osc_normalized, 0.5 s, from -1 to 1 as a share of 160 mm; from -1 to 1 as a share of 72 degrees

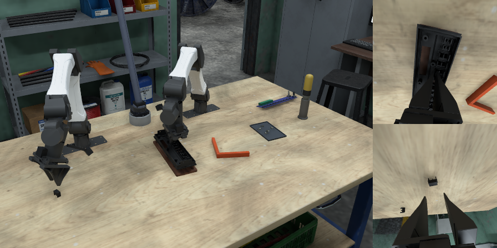R 334 -482 64, 12 -45 -89, 96 27 0, 40. L 298 -6 50, 0 1 -100, 17 99 1, 6. Camera 1456 -687 853, -74 48 -48, 54 84 0

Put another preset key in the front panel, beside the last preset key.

[0.000, 0.000, 0.000, 0.000, 0.000, 0.000, -0.06, 0.009, -0.010, 0.166, -0.002, -0.001, 0.000, 0.83]
